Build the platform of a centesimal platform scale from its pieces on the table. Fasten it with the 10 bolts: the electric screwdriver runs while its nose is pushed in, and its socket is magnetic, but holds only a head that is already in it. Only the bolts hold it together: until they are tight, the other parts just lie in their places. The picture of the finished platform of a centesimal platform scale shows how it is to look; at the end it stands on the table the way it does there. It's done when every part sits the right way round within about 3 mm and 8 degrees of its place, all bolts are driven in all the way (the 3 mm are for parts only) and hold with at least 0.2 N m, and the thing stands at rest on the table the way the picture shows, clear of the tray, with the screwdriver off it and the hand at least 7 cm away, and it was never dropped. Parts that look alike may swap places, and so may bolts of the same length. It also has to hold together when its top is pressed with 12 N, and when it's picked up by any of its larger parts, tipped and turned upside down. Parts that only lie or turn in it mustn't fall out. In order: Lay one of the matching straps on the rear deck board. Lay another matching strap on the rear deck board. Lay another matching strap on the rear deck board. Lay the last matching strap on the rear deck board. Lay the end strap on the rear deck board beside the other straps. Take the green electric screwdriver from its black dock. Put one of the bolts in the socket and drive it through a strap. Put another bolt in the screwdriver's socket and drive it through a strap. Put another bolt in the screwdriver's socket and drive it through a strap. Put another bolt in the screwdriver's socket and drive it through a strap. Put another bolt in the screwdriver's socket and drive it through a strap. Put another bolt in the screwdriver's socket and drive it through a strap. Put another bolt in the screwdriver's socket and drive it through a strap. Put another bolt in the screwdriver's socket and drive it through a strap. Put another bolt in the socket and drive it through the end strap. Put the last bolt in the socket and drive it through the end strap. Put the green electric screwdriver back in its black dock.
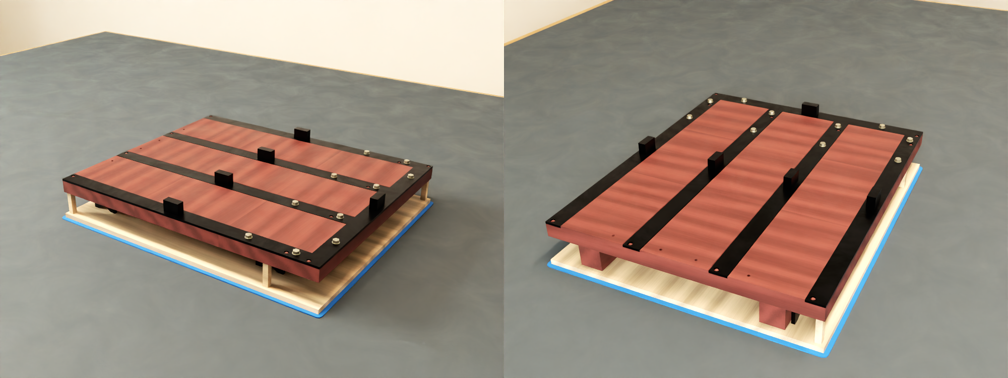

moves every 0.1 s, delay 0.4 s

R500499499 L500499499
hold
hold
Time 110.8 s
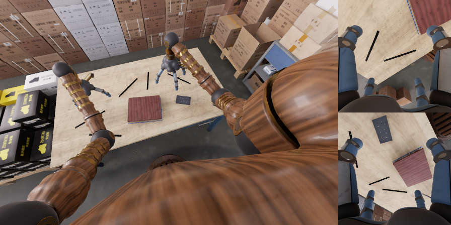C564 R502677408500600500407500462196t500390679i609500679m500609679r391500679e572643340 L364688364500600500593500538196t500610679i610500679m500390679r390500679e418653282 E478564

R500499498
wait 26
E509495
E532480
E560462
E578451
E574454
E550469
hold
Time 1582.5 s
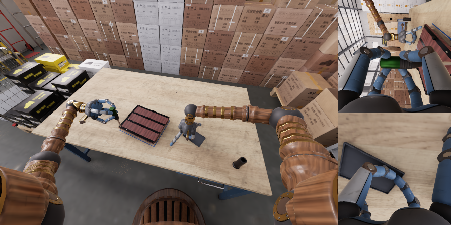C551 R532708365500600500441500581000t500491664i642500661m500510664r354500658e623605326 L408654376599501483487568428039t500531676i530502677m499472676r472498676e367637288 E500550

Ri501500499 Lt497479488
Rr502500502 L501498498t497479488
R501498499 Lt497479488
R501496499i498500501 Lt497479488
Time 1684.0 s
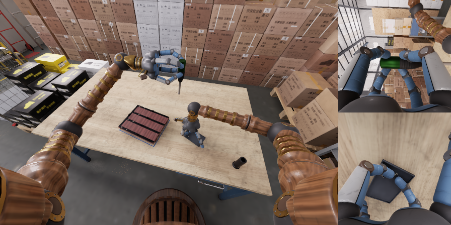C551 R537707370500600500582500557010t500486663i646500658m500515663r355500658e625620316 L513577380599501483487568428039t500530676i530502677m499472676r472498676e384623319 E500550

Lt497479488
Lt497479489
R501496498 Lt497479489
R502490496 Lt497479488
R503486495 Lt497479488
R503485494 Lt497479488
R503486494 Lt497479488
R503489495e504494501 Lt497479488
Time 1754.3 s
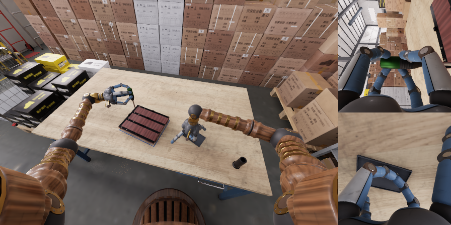C551 R537705361500600500460500592000t500492662i640500663m500508662r366500667e628624310 L426654423597501526518568429038t500530676i530502677m499473676r472498676e379636303 E500550

Lt497479488
Lt497479488
Rm500499500 Lt497479488
Lt497479488
Lt497479489
Rt500501499 Lt497479489
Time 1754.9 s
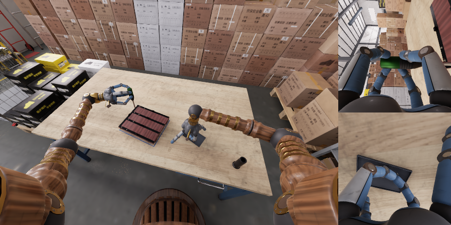C551 R537705361500600500460500592000t500492662i640500663m500508662r366500667e628624310 L426654423597501526518568429038t500530676i530502677m499473676r472498676e379636303 E500550

Lt497479488
Lt497479488
Lt497479488
Lt497479488
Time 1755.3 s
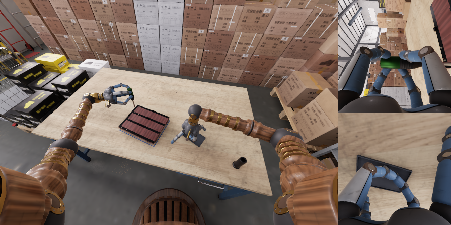C551 R537705361500600500460500592000t500492662i640500663m500507662r366500667e628624310 L426654423597501526518568429038t500530676i530502677m499473676r472498676e379636303 E500550

Lt497479489
Lt497479489
Lt497479488
Lt497479488
Lt497479488
Lt497479488
Lt497479488
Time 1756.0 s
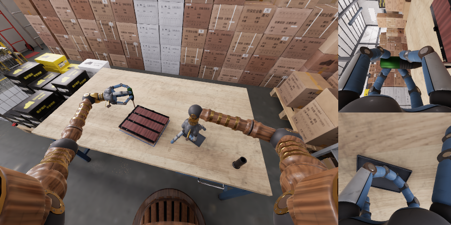C551 R537705361500600500460500592000t500492662i640500663m500507662r366500667e628624310 L426654423597501526518568429038t500530676i530502677m499473676r472498676e379636303 E500550

L502499499t497479489
L502500500t497479489
L502501500t497479488
L501501500t497479488
Lt497479488
L500499498t497479488
L501498497t497479489
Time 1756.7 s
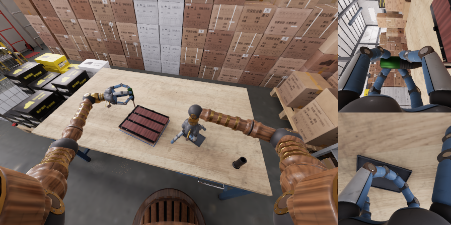C551 R537705361500600500460500592000t500492662i640500663m500507662r366500667e628624310 L426654424597501526518568429038t500530676i530502677m499473676r472498676e379636303 E500550

L503498498t497479489
L502498499t497479488
L499499500t497479488
L499498499t497479488
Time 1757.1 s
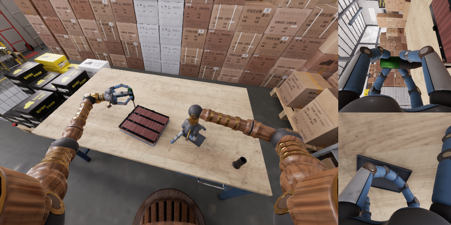C551 R537705361500600500460500592000t500492662i640500663m500507662r366500667e628624310 L426655423597501526518568429038t500530676i530502677m499473676r472498676e380636304 E500550

L502498497t497479488
Lt497479489
L501498500t497479489
L500498500t497479488
